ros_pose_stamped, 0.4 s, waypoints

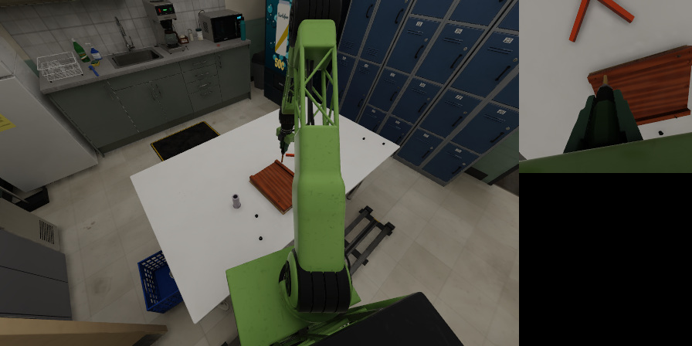R 765 -250 179, 0 0 -100, -94 -33 0, 27. Base. Head -19 50. Camera 13 169 964, 61 -21 -77, -33 -94 0
pose: {position: {x: 0.7655, y: -0.2497, z: 0.1786}, orientation: {x: -0.816, y: 0.578, z: 0.002, w: 0.001}}
gripper: {position: 0.0270}
base: {forward: 0.0000, left: 0.0000, turn_left: 0.000}
head: {pan: -0.335, tilt: 0.872}

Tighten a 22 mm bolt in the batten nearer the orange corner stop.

pose: {position: {x: 0.7640, y: -0.2471, z: 0.1695}, orientation: {x: -0.816, y: 0.578, z: 0.001, w: 0.001}}
gripper: {position: 0.0000}
head: {pan: -0.333, tilt: 0.872}
